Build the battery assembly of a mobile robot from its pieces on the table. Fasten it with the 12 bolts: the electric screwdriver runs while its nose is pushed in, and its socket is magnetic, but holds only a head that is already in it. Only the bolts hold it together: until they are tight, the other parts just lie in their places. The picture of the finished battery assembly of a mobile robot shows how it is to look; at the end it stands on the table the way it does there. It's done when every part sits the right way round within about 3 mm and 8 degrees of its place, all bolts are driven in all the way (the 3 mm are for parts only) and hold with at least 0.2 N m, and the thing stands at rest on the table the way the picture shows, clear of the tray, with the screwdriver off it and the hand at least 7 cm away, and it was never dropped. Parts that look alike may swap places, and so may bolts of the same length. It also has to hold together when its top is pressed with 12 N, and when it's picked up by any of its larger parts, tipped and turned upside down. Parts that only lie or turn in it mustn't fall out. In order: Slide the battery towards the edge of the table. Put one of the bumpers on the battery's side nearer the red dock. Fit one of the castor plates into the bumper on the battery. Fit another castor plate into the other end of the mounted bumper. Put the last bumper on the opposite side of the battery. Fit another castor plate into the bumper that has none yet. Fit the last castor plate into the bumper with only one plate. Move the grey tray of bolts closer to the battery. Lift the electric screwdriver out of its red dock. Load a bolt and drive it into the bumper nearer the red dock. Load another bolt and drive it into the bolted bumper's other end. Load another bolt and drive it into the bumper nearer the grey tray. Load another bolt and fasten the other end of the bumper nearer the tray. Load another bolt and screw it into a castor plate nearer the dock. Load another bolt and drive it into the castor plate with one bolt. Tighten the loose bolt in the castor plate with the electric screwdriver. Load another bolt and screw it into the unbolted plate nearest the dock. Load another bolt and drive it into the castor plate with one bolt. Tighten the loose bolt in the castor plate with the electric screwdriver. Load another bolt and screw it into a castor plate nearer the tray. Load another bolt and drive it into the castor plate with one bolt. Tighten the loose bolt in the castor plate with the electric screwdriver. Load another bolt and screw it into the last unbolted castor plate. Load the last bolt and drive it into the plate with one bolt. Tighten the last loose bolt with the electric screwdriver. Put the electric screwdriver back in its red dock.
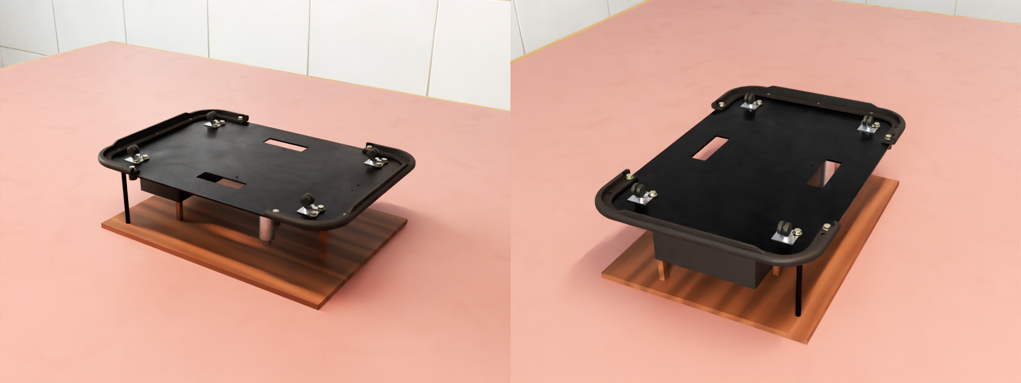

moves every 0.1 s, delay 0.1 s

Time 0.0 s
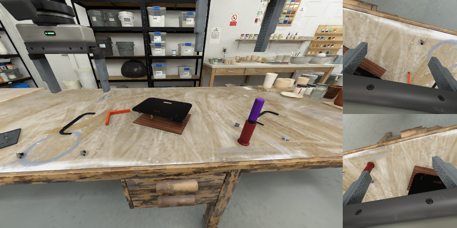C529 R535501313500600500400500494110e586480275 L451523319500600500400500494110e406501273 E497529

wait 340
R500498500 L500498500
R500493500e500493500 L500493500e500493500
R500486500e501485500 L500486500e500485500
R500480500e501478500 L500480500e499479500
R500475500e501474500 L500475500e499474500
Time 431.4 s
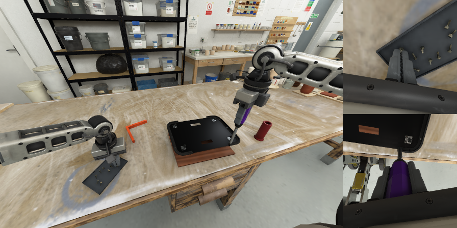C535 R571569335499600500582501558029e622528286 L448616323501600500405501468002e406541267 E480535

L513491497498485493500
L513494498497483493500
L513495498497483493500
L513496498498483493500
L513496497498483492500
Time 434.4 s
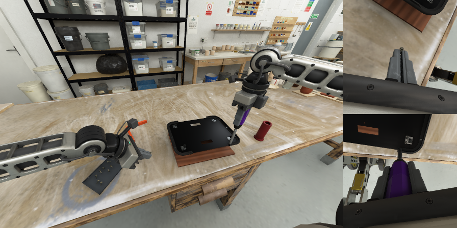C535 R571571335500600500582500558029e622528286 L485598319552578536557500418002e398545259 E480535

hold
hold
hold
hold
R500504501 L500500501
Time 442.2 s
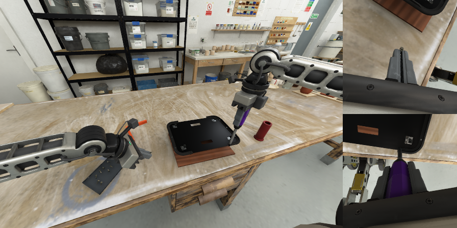C535 R571571335500600500582500558029e622528286 L485599319551578536557501418002e398545259 E480535

R499477500
R492475500499500502500
R475484500495500507500e490485511
R459495499492500511500 Le500498501
R452500499491500513500
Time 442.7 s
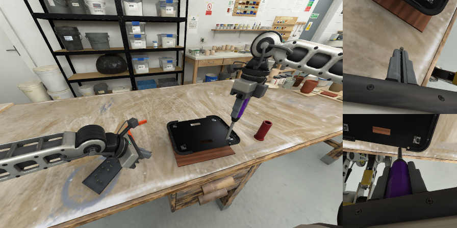C535 R561561335490599493581512557029e618521291 L485598319551578536557501418002e398544259 E480535

R451504499490500514500
R450505499491500514500
R449504499491500514500
R450503499491500514500
R451503499491500514500
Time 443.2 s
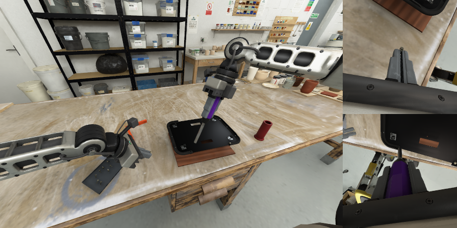C535 R534564334466591476574542553029e608518302 L485598319551578536557501418002e398544259 E480535

R451502499490500514500
R452503499490501514500e478503518
R456506498492501512500
R464510495495500509500
R475514493497500505500
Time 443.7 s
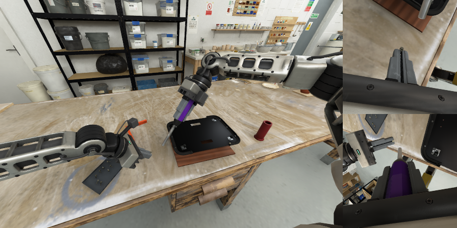C535 R510567333448577463563564544029e596521311 L485598319551578536557501418002e399544259 E480535

R485514493
R493508495500500501500
hold
hold
hold
hold
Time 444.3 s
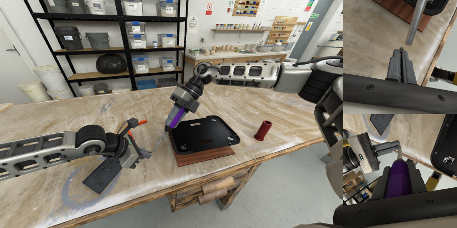C535 R506571331446575462561566544029e595523312 L485598319551578536557501418002e398544259 E480535

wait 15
R500500501
R497501503
R494503504
R494503502
R496503499
R498503498
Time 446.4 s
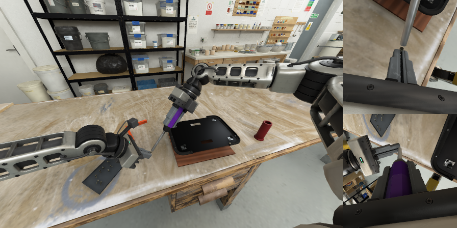C535 R503572332446575462561566544029e593523313 L485598319551578536557501418002e399544259 E480535

R498504498
R498504498
R497505497
R496505496
R496505496
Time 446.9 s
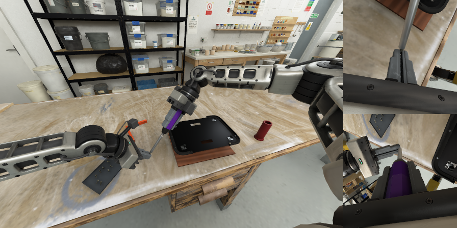C535 R502574331446575462561566544029e592524314 L485599319550579536557500418002e398544259 E480535

L502496501
R498504497
R498503498
R497503498
R498503499
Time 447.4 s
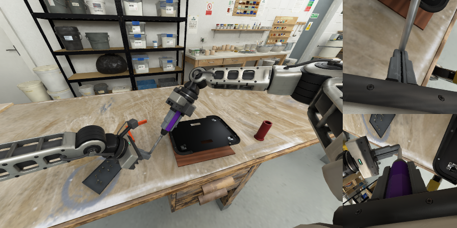C535 R502575331446575462561566544029e592524314 L485599319550579535557500418002e398544259 E480535

R499502499
R501499500
R503497501
L502496501501500499500
hold
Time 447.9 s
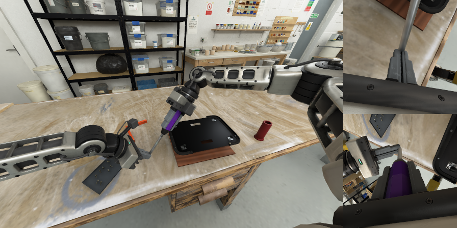C535 R502574331446575462561566543029e592524314 L485598319551578536557500418001e398544259 E480535

hold
hold
hold
hold
hold
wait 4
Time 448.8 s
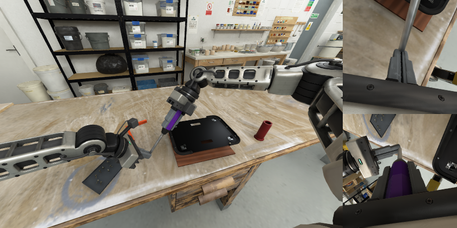C535 R502574331446575462561567543029e593524314 L485598319551578536557500418001e398544259 E480535

hold
hold
hold
hold
hold
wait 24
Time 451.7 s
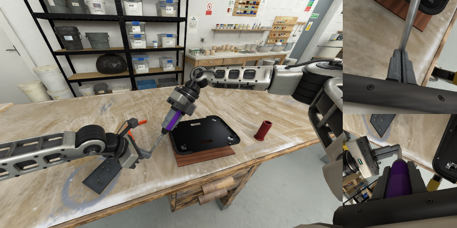C535 R502574331446575462561566543029e593524314 L485598319551578536557500418001e398544259 E480535

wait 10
L501500500500500499514
hold
hold
hold
R502495502
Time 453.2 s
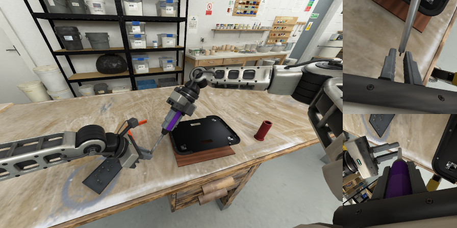C535 R502574331446575462561566544029e592524314 L486598319552578536557500418015e398544259 E480535

R508488506
R515483512501500499500 L495499497
R522482519504500495500 L486495491500499501500
R527484525506500492500e501485496 L478494487498496502500
R530485528507500490500 L474501487494491504500
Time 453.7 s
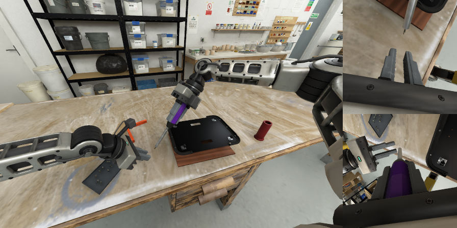C535 R512567339451580466565559547029e594520312 L480596316549579537560500420015e395543254 E480535

R531487529507500490500 L474508490490488505500
R532488530507500490500 L475511491489487506500
R533489531507500489500 L475511492489486506500
R533492531507500489500 L475511491490485506500
R533495531508500489500 L475512491490485506500e498494498
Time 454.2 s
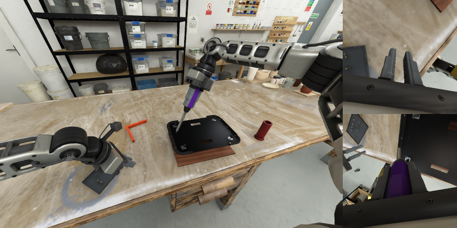C535 R527561354466591476574541553029e592514312 L467601311534589532576494436015e392541250 E480535

R535498531508500489500e493493501 L476512492490486506500
R535499531508500490500 L475511492489486506500
R534501531508500490500 L476511491489486506500
R534504531507500489500 L476511490489486507500
R534505531507500489500 L476510490490486507500
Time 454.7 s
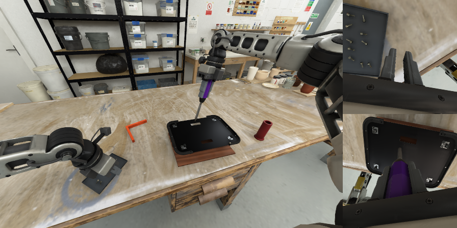C535 R548561373487599491580516557029e587512313 L453608306514597518593493463015e391538250 E480535

R531504528507500490500 L476510490490486506500
R525503523506500492500 L476511491489485506500
R518502517504500495500 L478510491490486506500
R509501508502500497500 L482508492492489505500
R502500502 L487505494494493503500
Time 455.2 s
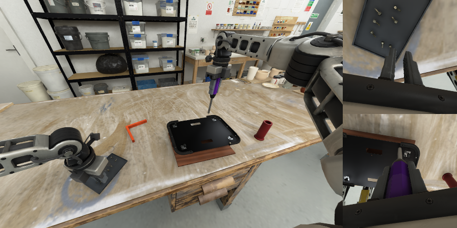C535 R560562383499600499582501558029e583513315 L441612301502600504599499487015e391539250 E480535

L494502497497497502500
hold
hold
L500500500
hold
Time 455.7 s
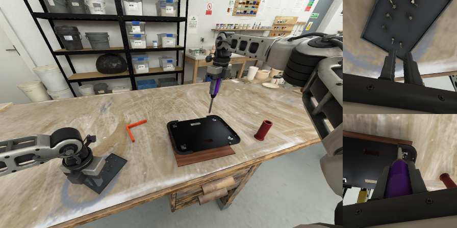C535 R560562383500600500582501558029e583513315 L439613300499600500600501491015e391539250 E480535

hold
hold
hold
hold
hold
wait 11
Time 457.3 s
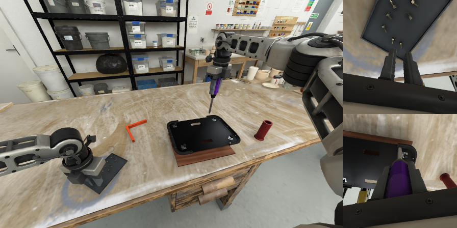C535 R560562383500600500582501558029e583513315 L439613300499600500600501491015e391539250 E480535

hold
hold
hold
hold
hold
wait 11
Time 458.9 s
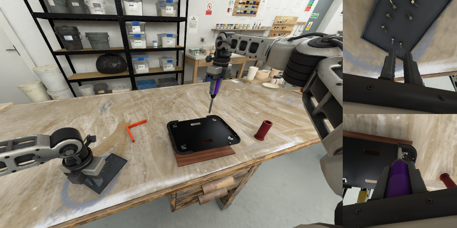C535 R560562383500600500582501558029e583513315 L439613300499600500600501491015e391539250 E480535

hold
hold
hold
hold
hold
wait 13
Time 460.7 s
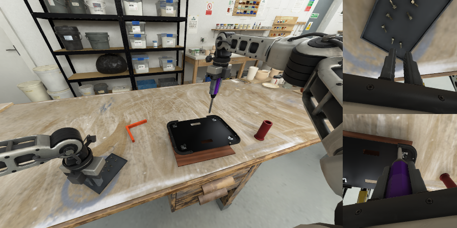C535 R560562383500600500582501558029e583513315 L439613300499600500600501491015e391539250 E480535

hold
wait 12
R500502500
R499507499
R499509499
R500507500
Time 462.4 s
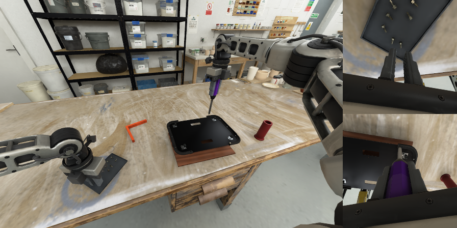C535 R559566383500600500582501558029e584514315 L439613300499600500600501491015e391539250 E480535

R500505500
R499503500
R499502500
R500502500
hold
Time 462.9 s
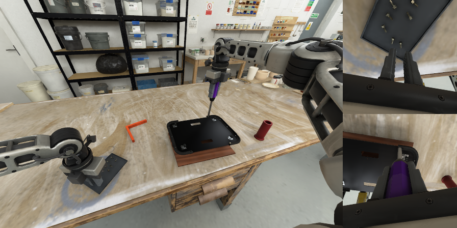C535 R559567383500600500582501558029e584515316 L439613300499600500600501491015e391539250 E480535

R500500500
hold
R499500499
hold
R501499500
hold
